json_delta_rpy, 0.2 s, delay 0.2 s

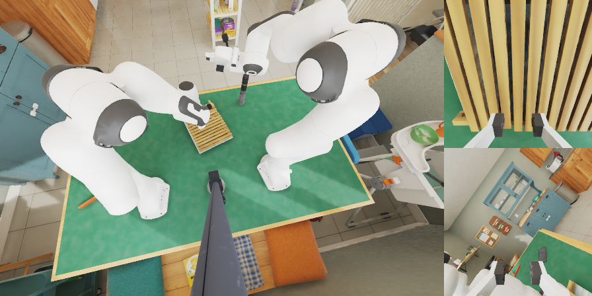R 563 -85 380, 32 94 11, 57 -10 -82, 30. L 423 39 85, 0 -1 -100, -96 -27 0, 34. Camera -105 -11 887, 35 -7 -93, -21 -98 0

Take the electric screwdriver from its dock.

{"left": {"position": {"x": -0.7, "y": 1.0, "z": 6.8}}}
